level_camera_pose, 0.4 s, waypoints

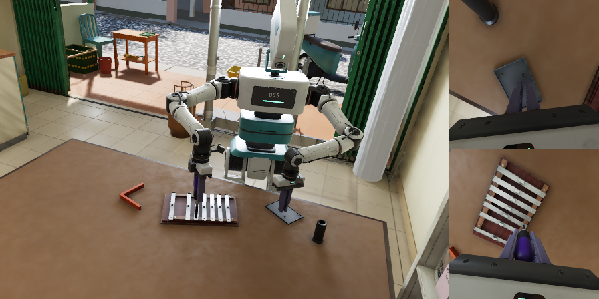R -32 811 1139, -1 100 -1, 39 -1 -92, 31. L 340 912 1233, 0 100 0, -93 0 -37, 10. Base. Camera 1703, 4 46 89, 100 -9 0
R492703535499600499539499408031 L585728558500600500407500463010 B500500500

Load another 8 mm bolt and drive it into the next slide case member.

R491703542501596472539473412021 L585728558500600500407500463009
